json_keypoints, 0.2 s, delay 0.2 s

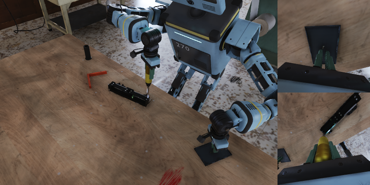R 451 -30 218, 0 0 -100, -37 -93 0, 35. L 479 405 29, -11 9 -99, -66 -75 1, 10. Base. Camera 1111 494 879, -54 -49 -68, -67 74 1
{"right": {"points": [450.9, -29.8, 337.8, 460.8, -4.6, 217.7, 440.6, -55.3, 217.8]}, "left": {"points": [492.3, 393.6, 147.7, 469.0, 393.4, 29.1, 488.7, 415.9, 28.9]}, "base": [0.0, 0.0, 0.000]}

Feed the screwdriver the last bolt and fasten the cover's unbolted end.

{"right": {"points": [448.9, -29.7, 337.7, 457.4, -8.9, 217.7, 440.6, -50.8, 217.7]}, "left": {"points": [492.1, 393.9, 147.7, 468.7, 393.6, 29.0, 488.5, 416.1, 28.9]}}
